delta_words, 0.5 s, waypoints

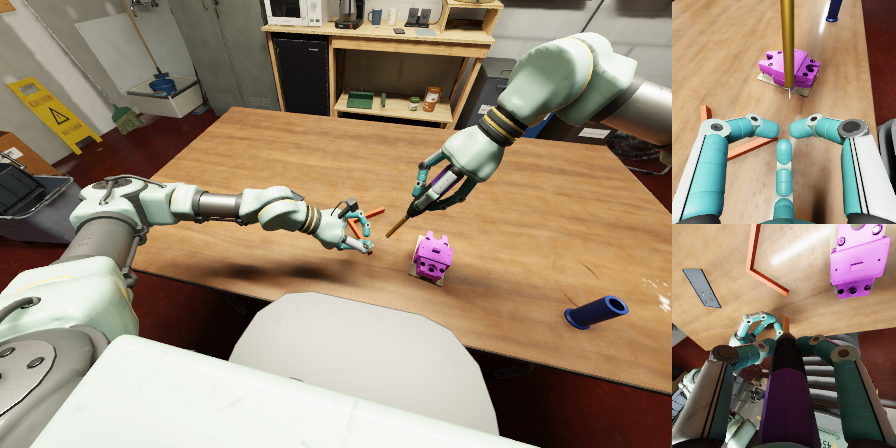R 175 317 320, -44 90 -2, 34 14 -93, 26, tips 0 -18 146, 19 13 147, -19 11 146. L 77 460 319, 83 56 7, 32 -37 -87, 14, tips 0 15 133, 13 -7 132, -13 -8 132. Base. Camera 558, 0 78 63, 100 0 0

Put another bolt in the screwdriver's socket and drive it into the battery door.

R right 41 down 8 near 30 tipaway 3 ccw 9 tipright 21 close 15t503521488i460481469m535486476 L right 88 up 12 away 49 tipnear 28 ccw 12 tipleft 17 open 1t500500500i500500500m501501500 B500500500
